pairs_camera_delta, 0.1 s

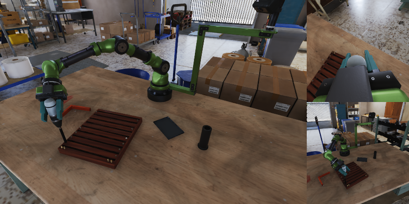R -381 56 621, 20 92 -34, -97 13 -21, 41. Camera 586, 1 -84 -54

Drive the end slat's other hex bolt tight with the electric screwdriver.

position x=+0 y=+0 z=+0 grip=-10
